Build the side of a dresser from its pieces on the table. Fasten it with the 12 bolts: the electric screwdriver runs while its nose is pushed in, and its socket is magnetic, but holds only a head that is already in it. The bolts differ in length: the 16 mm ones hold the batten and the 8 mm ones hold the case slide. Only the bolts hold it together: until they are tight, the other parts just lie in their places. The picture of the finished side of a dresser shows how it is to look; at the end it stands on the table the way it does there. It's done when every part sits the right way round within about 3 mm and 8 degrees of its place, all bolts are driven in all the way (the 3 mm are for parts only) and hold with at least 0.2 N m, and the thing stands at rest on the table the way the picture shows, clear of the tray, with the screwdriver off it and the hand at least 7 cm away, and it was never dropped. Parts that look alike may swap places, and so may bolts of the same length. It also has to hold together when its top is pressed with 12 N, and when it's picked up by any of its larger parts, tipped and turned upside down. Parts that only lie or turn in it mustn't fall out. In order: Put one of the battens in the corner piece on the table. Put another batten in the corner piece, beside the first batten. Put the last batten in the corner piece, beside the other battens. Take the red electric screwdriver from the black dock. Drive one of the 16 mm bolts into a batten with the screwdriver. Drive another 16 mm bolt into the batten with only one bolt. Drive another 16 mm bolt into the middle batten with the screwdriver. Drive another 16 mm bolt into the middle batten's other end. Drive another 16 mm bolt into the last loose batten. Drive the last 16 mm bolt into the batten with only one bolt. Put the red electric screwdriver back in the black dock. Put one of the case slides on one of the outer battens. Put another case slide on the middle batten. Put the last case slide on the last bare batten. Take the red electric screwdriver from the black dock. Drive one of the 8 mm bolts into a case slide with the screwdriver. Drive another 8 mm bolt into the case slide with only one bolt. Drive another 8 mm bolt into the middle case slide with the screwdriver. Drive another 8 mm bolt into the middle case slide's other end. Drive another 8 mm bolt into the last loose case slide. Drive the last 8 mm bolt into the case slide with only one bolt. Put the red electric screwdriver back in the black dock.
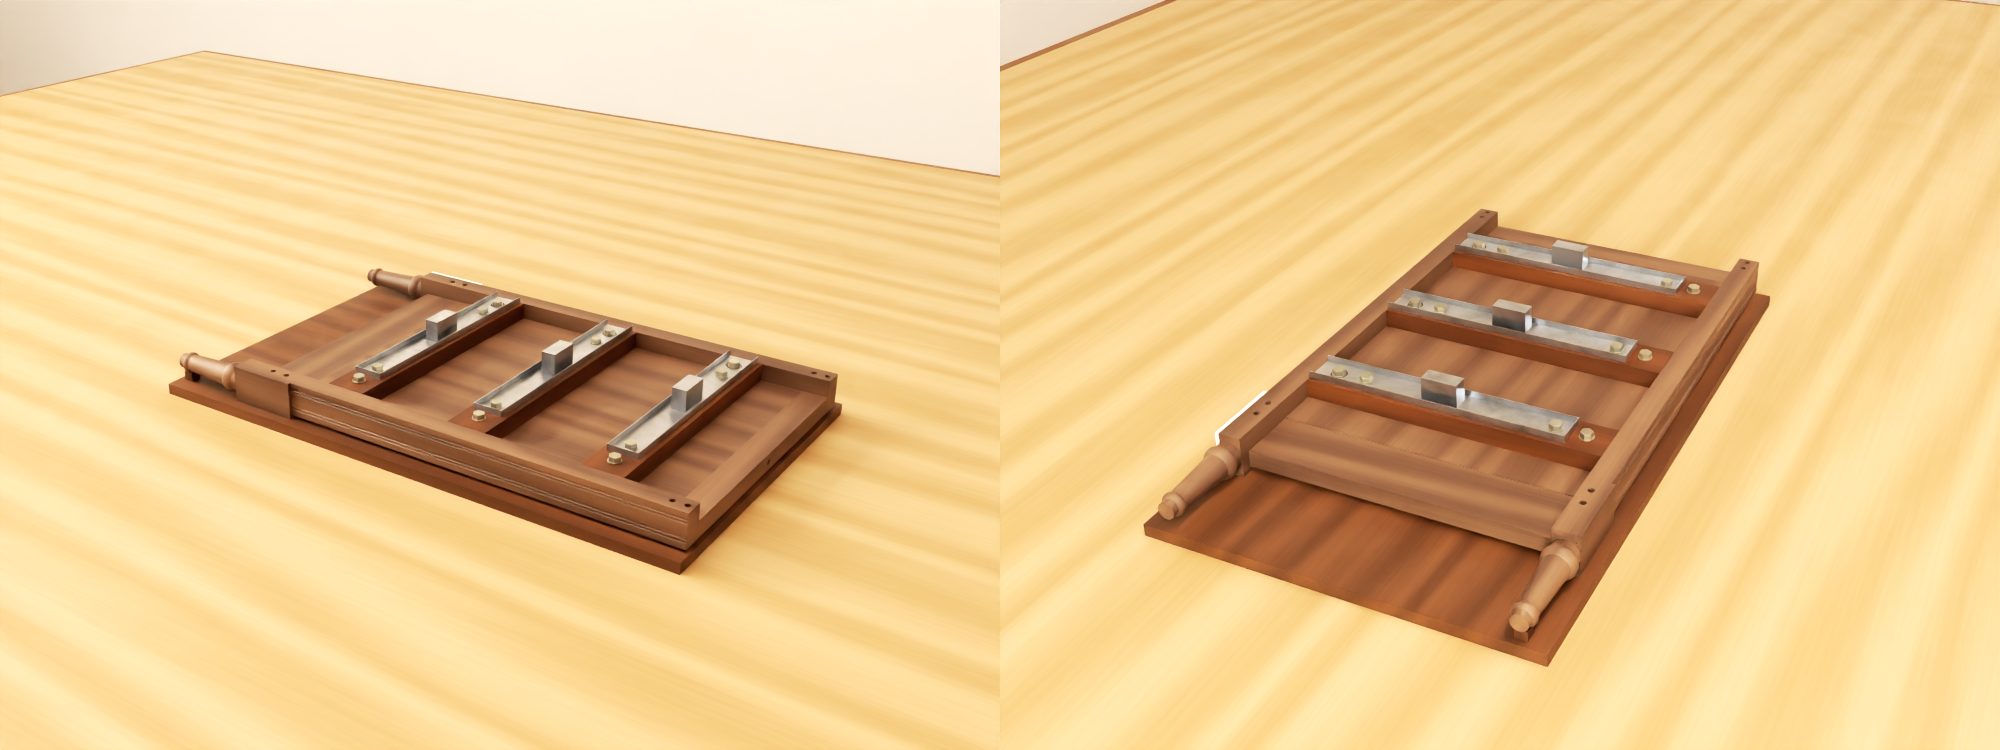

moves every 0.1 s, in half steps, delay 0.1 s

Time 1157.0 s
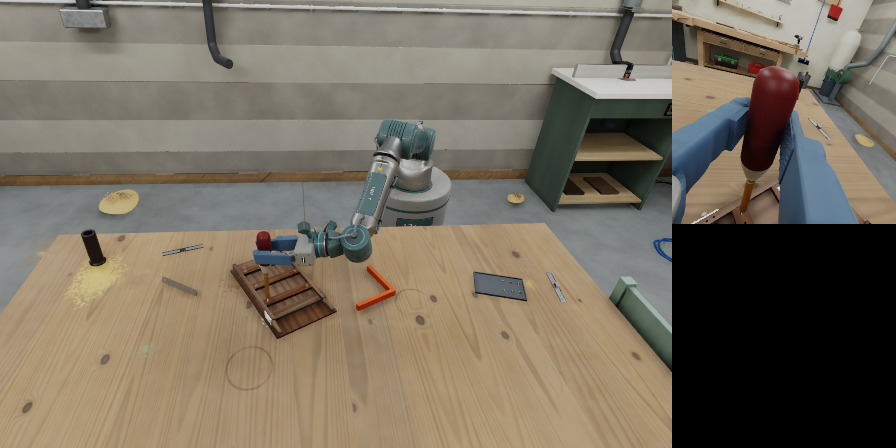C534 R452676474402516513513500599032e547630549

R500502502
R502502502
R504502503
R504502503
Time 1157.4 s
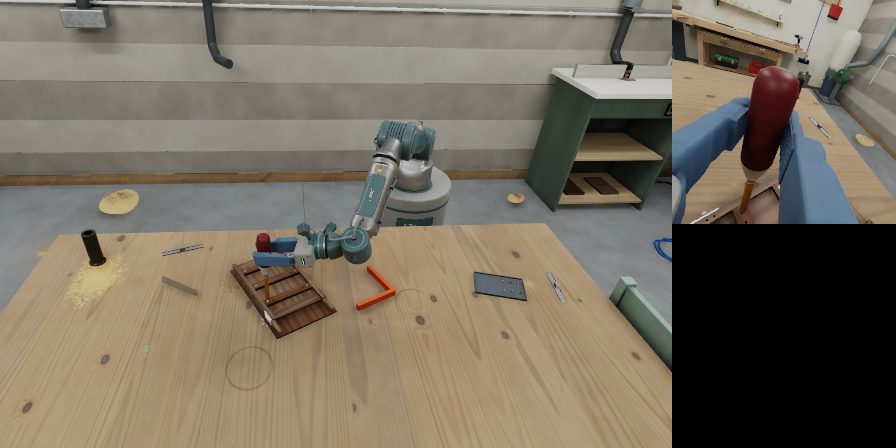C534 R452677474402516513513500599032e547631549

hold
hold
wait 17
R502496502
R502494502
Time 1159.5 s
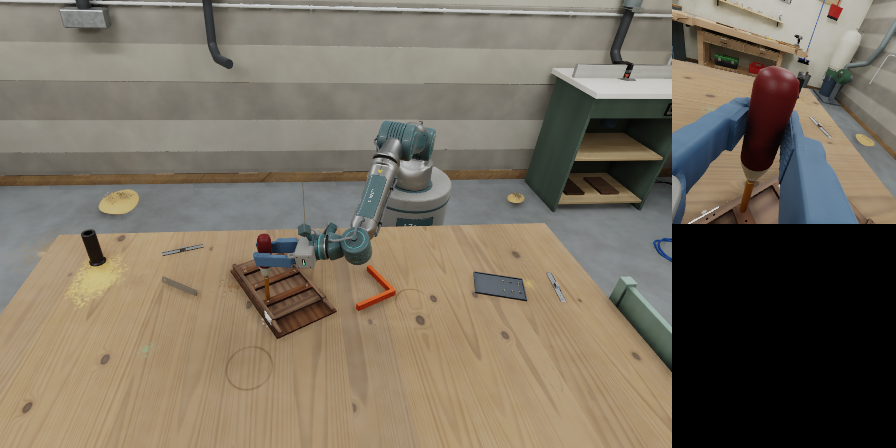C534 R452677474402516513513501599032e547631548

hold
hold
hold
R500494502
R500496502
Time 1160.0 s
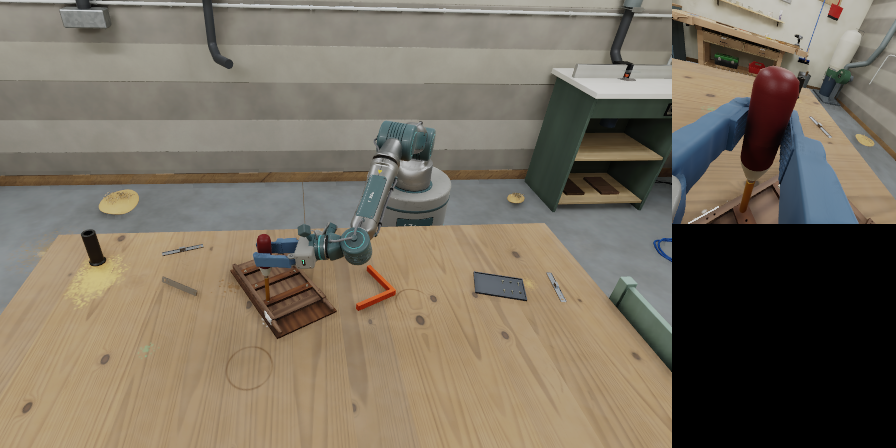C534 R452678474402516513513500599032e547631548

hold
hold
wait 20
R502494504
R502492504
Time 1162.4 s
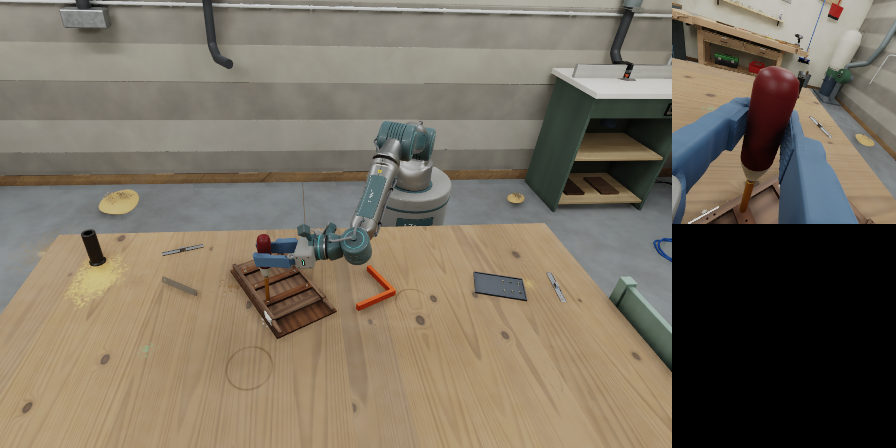C534 R452678474402517513513500599032e547631548

R500492502
hold
R500494502
hold
hold
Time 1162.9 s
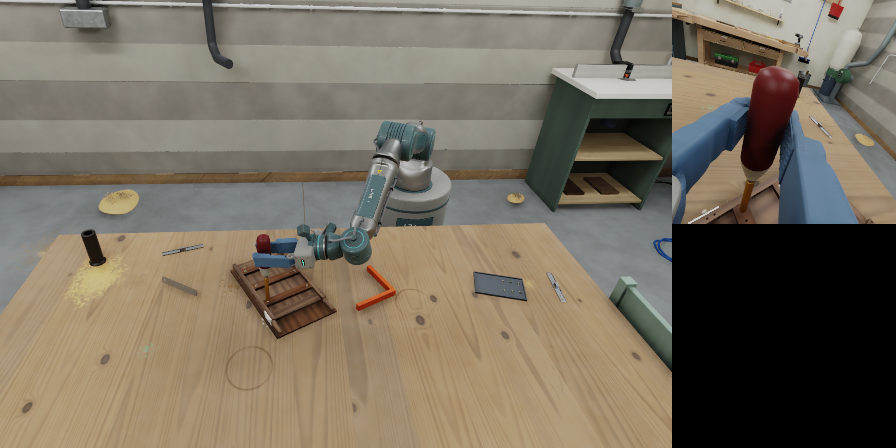C534 R452678474402517513513500599032e547631548

hold
hold
hold
hold
hold
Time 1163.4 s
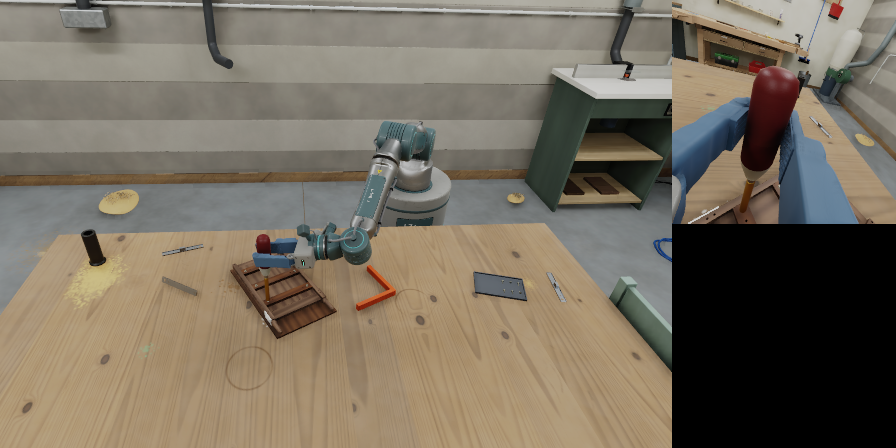C534 R452678474402517513513500599032e547631548

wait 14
R502496504
R502500504
R502506502
R500512502
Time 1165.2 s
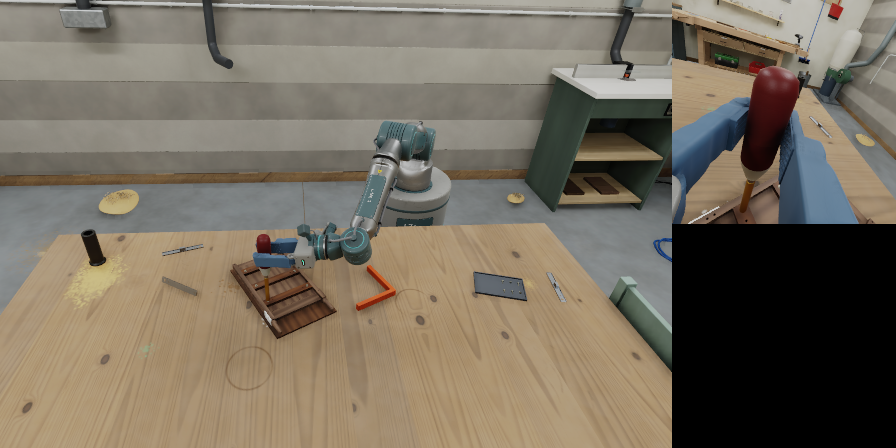C534 R452678474402517513513500599032e547631548

R500514502
R500508502
hold
hold
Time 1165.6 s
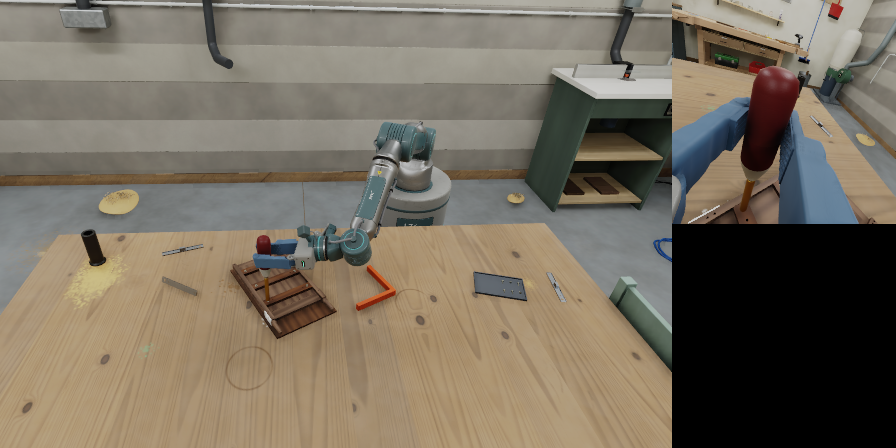C534 R452678474402517513513500599032e547632548

R500508502
hold
hold
hold
